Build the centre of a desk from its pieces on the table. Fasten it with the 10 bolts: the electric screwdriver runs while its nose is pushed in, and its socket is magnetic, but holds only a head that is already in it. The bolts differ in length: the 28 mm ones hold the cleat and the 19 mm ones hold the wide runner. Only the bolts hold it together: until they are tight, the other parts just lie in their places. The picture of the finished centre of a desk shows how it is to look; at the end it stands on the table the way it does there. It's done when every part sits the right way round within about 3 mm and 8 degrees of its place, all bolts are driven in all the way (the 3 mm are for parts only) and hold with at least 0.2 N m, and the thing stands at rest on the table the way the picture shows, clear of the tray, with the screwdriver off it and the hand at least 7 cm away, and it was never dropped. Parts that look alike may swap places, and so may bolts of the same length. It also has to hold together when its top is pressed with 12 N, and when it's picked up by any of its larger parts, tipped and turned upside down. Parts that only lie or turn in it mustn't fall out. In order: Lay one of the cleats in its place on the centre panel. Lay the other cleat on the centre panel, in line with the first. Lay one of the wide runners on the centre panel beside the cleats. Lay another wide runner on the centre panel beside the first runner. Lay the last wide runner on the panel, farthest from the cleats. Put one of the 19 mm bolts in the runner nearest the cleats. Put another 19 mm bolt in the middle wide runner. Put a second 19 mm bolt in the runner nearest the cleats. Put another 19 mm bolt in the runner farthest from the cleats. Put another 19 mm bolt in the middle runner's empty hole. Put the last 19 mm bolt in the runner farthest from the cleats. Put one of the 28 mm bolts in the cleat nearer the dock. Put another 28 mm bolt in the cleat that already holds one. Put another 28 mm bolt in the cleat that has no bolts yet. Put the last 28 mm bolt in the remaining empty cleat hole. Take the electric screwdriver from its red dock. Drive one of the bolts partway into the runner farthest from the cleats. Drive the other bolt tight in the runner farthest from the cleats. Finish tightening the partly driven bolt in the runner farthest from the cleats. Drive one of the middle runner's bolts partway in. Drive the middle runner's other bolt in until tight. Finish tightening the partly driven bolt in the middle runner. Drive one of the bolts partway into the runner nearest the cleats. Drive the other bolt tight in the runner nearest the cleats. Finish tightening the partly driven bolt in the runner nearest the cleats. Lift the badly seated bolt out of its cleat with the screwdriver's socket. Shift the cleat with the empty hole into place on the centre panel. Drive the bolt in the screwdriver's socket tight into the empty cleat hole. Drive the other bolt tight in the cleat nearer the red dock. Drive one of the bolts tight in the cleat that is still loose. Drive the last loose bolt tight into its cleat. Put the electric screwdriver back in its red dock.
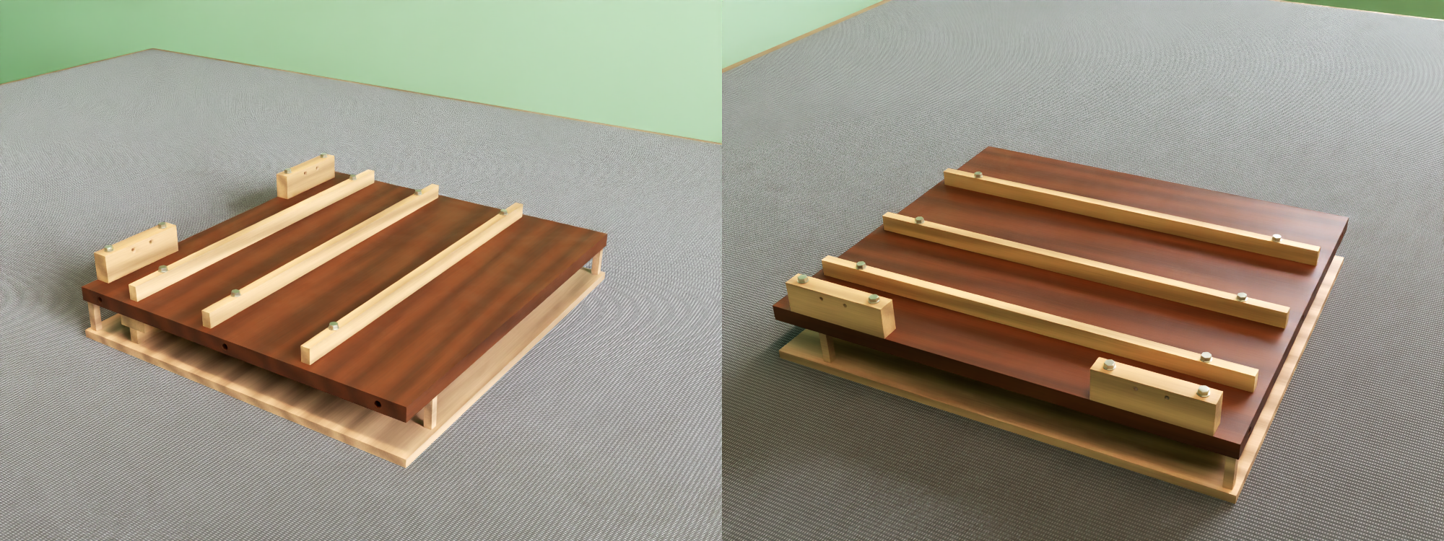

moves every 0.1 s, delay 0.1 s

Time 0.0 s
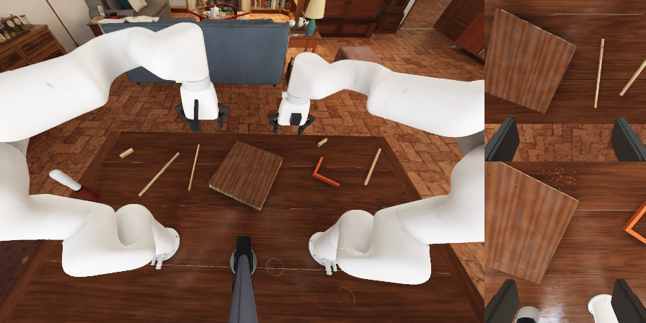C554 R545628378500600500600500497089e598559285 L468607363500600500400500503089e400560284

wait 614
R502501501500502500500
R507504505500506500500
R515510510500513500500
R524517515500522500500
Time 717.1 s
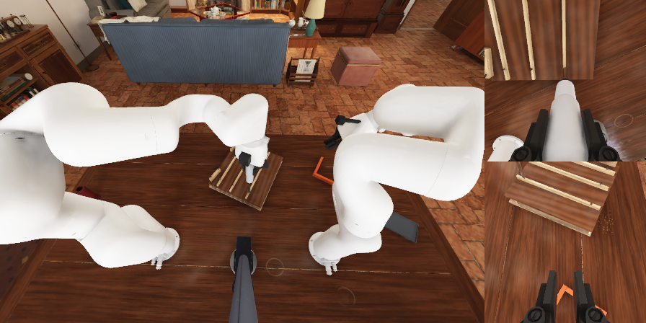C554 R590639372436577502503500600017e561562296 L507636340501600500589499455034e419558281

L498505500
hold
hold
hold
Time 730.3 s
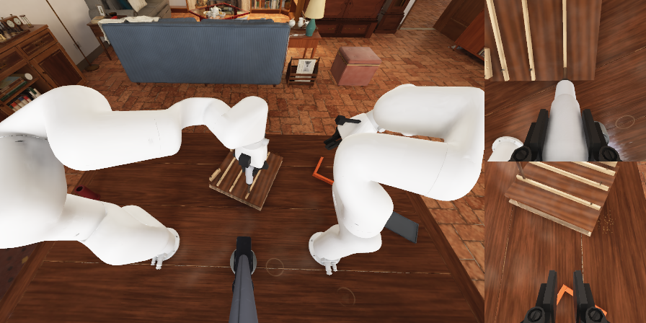C554 R590639372436577502503500600017e561562296 L507638340501600500589499455034e420558280

hold
hold
hold
hold
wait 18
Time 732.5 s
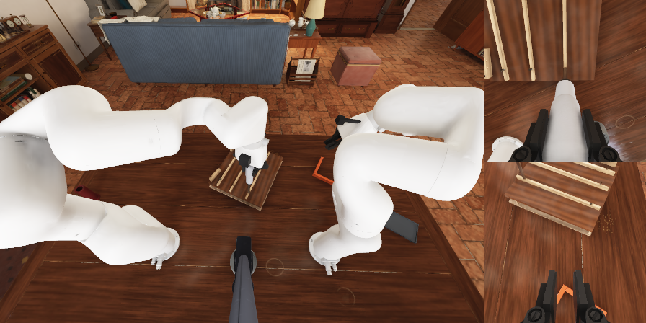C554 R590639372436577502503500600017e561562296 L507638340501600500589499455034e420558280

hold
hold
hold
hold
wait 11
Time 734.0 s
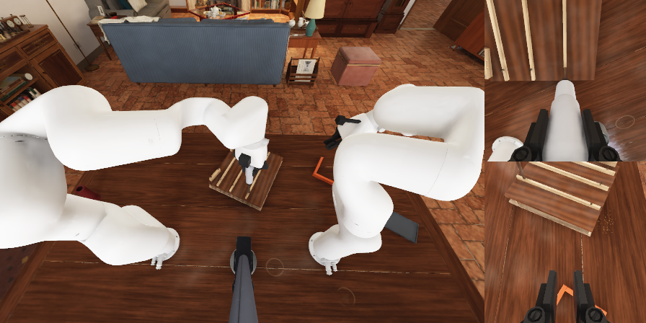C554 R590639372436577502503500600017e561562296 L507638340501600500589499455034e420558280

hold
hold
hold
hold
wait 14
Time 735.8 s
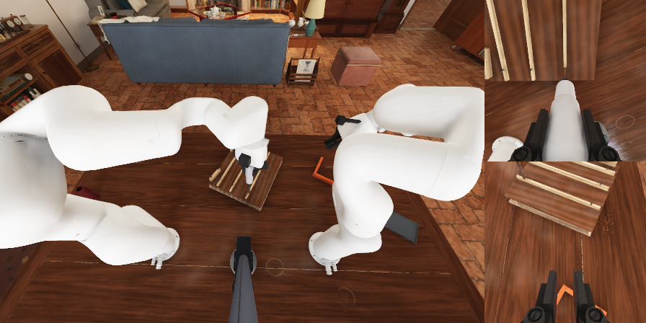C554 R590639372436577502503500600017e561562296 L507638340501600500589499455034e420558280

L499504500500499501500
L500502500500495501500
L500500500500493501500
L500499500
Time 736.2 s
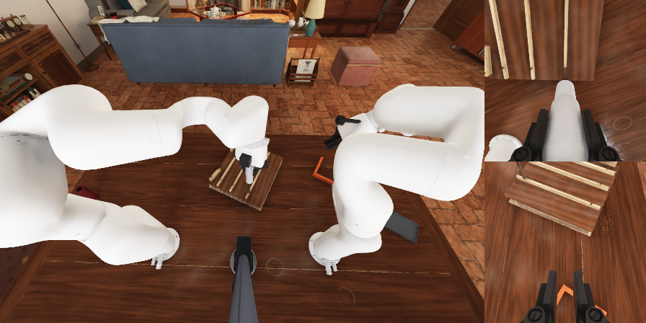C554 R590639372436577502503500600017e561562296 L507638340500600500591499459034e420558280

L499500500
L499498500
L499497500
L500496500
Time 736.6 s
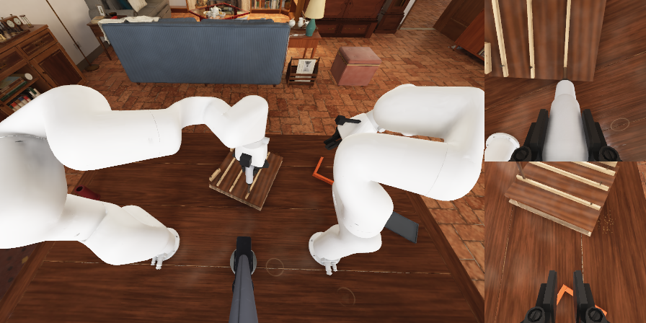C554 R590639372436577502503500600017e561562296 L507638340501600500592499461034e420558280

L500495500
L500493500
L500493501
L498491502
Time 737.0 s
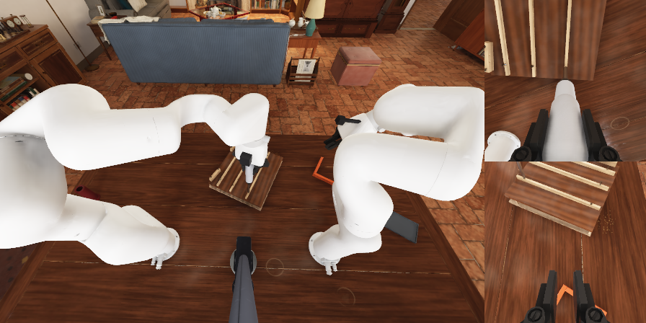C554 R590639372436577502503500600017e561562296 L506636340500600500592500461034e420558280

L493489504e498501492
L483488508500502499500
L474491512500503500500
L467493516500503500500
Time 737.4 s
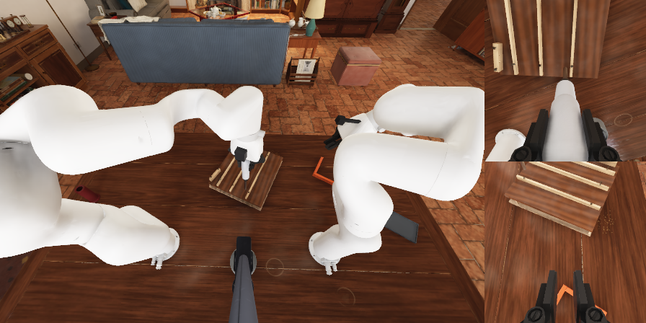C554 R590639372436577502503500600017e561562296 L501632343500600500591500459034e419559277

L466495515500503500500
L473496512500503500500
L484496507
L493498503
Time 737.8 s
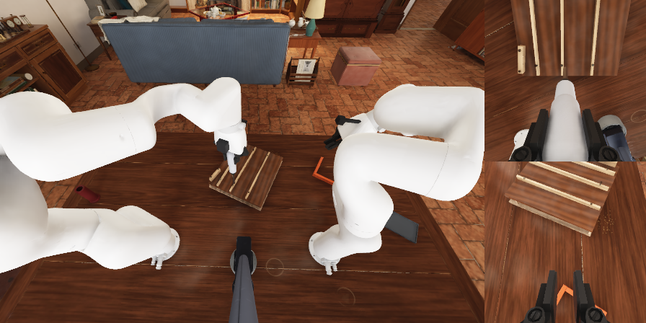C554 R590639372436576502503500600017e561562296 L489630349501600500589499455034e415560272

L498499501
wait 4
L500499500
hold
hold
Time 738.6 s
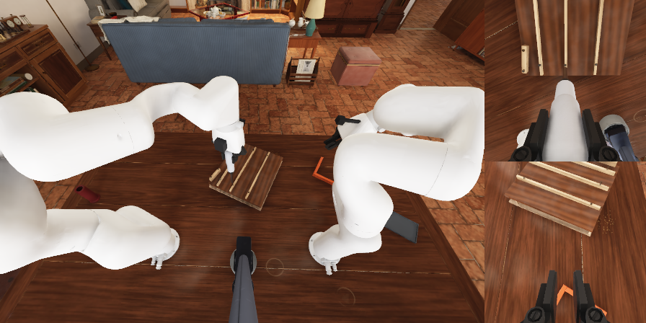C554 R590639372436577502503500600017e561562296 L488630349500600500589500455034e415560271

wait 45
L500500500
L501503500
L501504500
L500504500
L500503501
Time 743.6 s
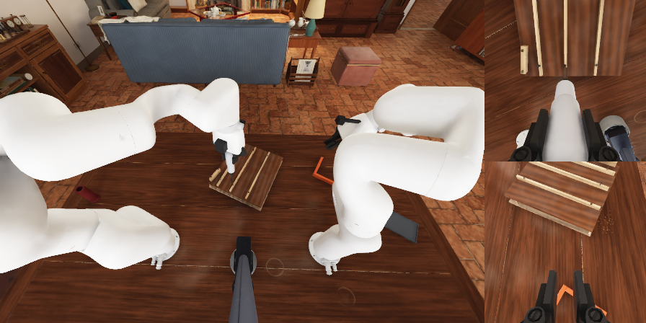C554 R590639372436577502503500600017e561562296 L488631349500600500589500455034e415560272

L501504501
L501503501
L500503500
L500502501
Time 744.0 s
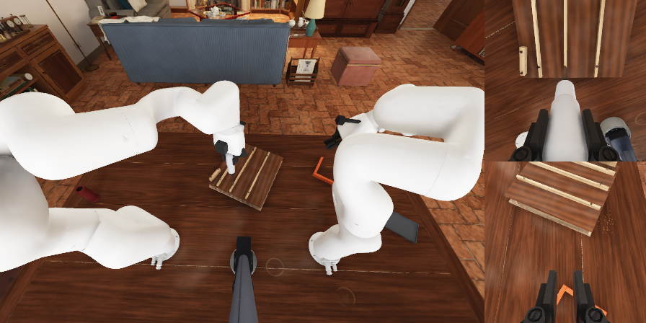C554 R590639372436577502503500600017e561562296 L488633349500600500589500455034e415560272

hold
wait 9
L500500500
hold
hold
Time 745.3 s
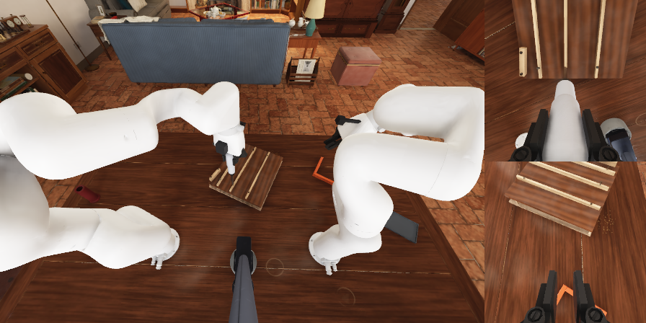C554 R590639372436577502503500600017e561562296 L488634350500600500589500455034e415560272

L500500500
hold
L500500500
L501500500
hold
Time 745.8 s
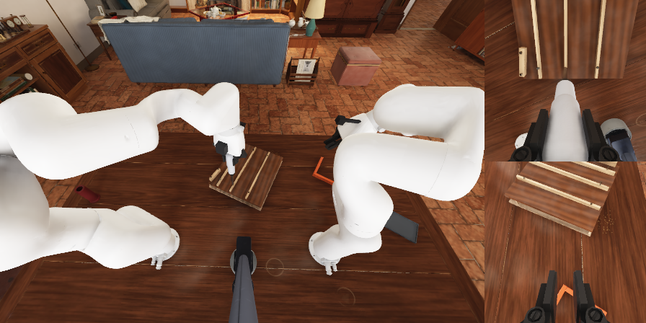C554 R590639372436577502503500600017e561562296 L488635350500600500589500455034e415560272

L500500499
hold
L500500500
hold
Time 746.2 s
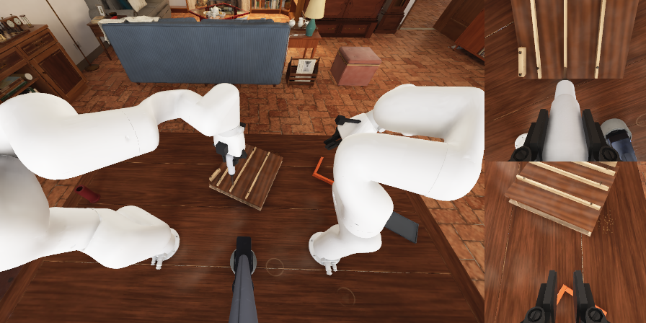C554 R590639372436577502503500600017e561562296 L488635349500600500589500455034e415560272

L500500500
L500500500
hold
L500500500
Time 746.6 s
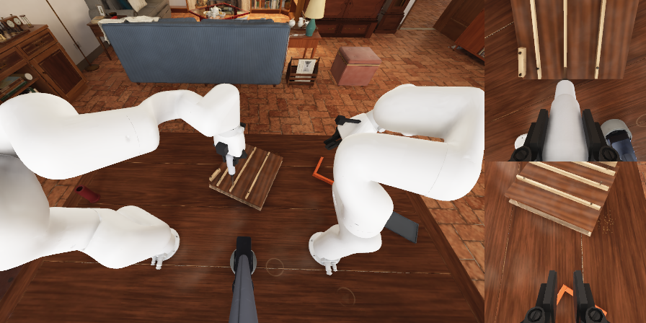C554 R590639372436577502503500600017e561562296 L488635350500600500589500455034e416560272

hold
L500501500
hold
hold
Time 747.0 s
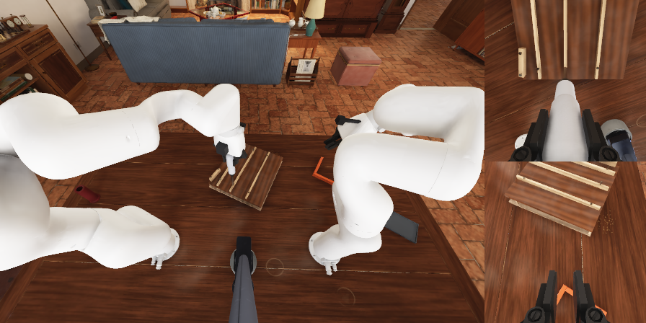C554 R590639372436577502503500600017e561562296 L489635350500600500589500455034e416560273

L500500499
hold
hold
hold
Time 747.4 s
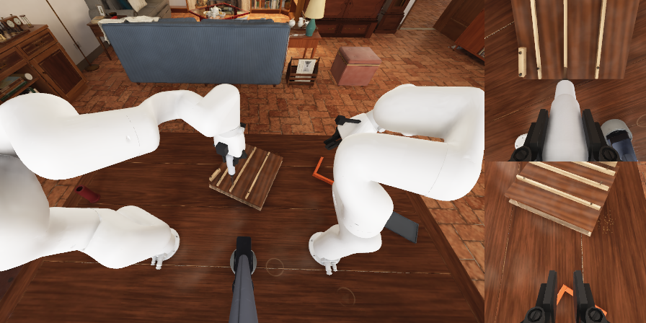C554 R590639372436577502503500600017e561562296 L488635349500600500589500455034e416560272

hold
hold
hold
hold
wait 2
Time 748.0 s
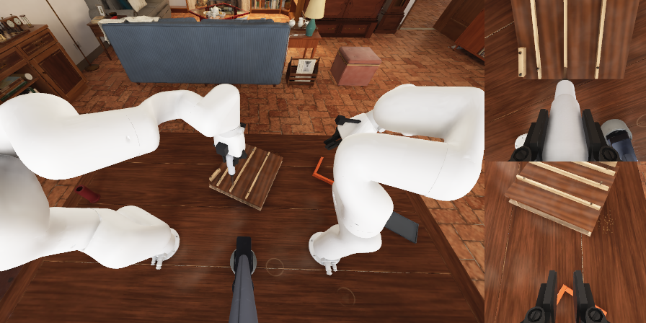C554 R590639372436577502503500600017e561562296 L488635349500600500589500455034e416560272

L500500499
hold
hold
hold
hold
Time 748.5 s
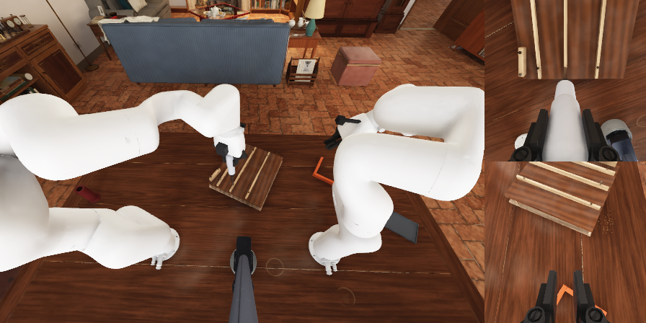C554 R590639372436577502503500600017e561562296 L488635349500600500589500455034e415560272

hold
hold
hold
hold
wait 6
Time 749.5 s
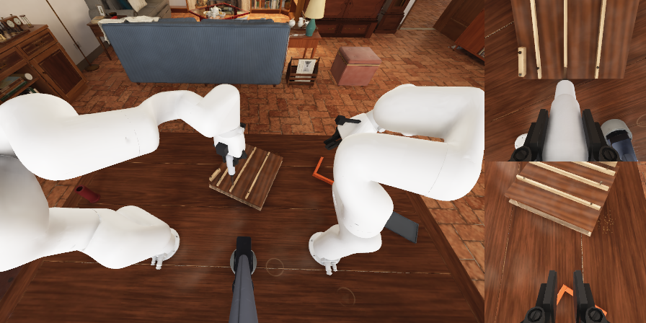C554 R590639372436577502503500600017e561562296 L488635349500600500589500455034e415560272

L501500499
hold
L501500499
L501500499
hold
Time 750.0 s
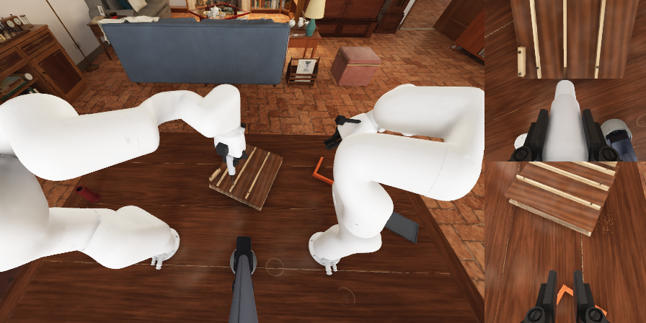C554 R590639372436577502503500600017e561562296 L489635349500600500589500455034e415560272

L501500500
hold
L500499501
hold
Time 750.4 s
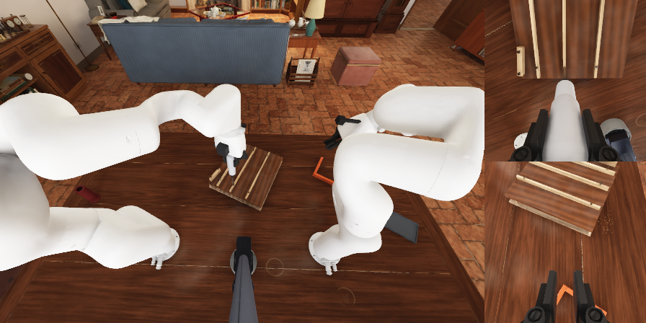C554 R590639372436577502503500600017e561562296 L489635349500600500589500455034e416560273

L499500501
L499500500
hold
hold
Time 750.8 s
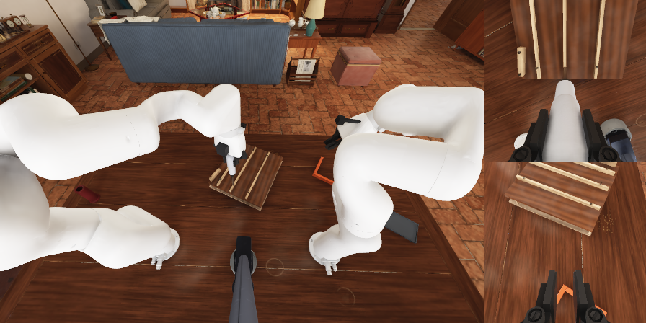C554 R590639372436577502503500600017e561562296 L489635349500600500589500455034e415560272

L500500499
hold
hold
hold
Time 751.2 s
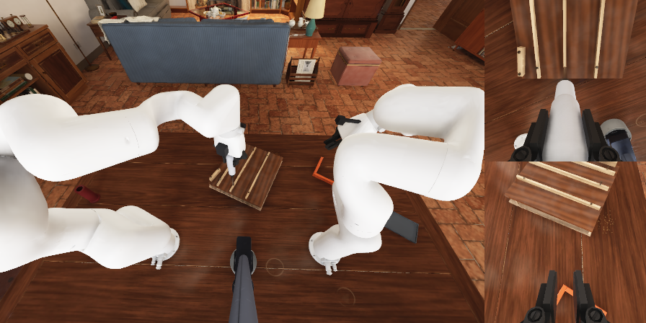C554 R590639372436577502503500600017e561562296 L489635349500600500589500455034e415560272

hold
hold
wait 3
L501499501
L501498501
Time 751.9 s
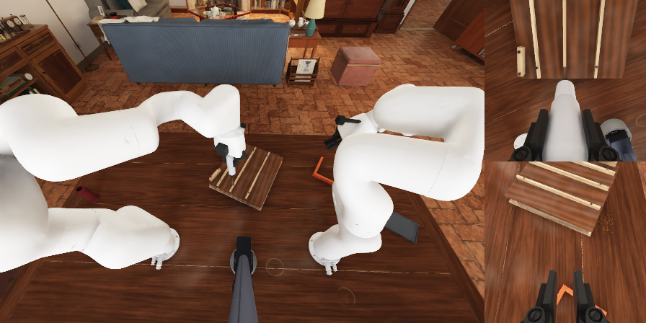C554 R590639372436577502503500600017e561562296 L489635349500600500589500455034e415560272

L501496500500498500500
L500494500500495500500
L500492500500490500500
L500492500500485500500
